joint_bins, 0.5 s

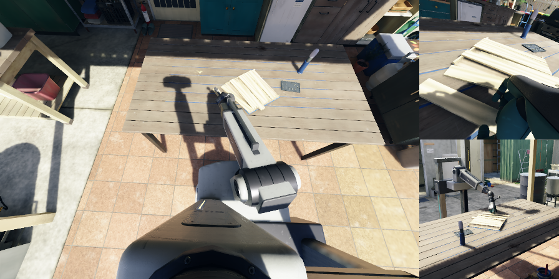R joints -13 65 66 -39 -41 103, 660 77 13, 28 26 -92, 54 -84 -7, 24, tips 16 18 106, 16 78 105, 6 36 86, -8 32 78, -18 32 70. Torso joints 690. Base. Camera 10 173 884, 36 1 -93, 3 -100 0

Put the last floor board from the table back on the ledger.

128 123 132 125 131 133 66 128 128 128 128 128 128 128 128 128 128 128 128 128 128 128 128 128 128 128
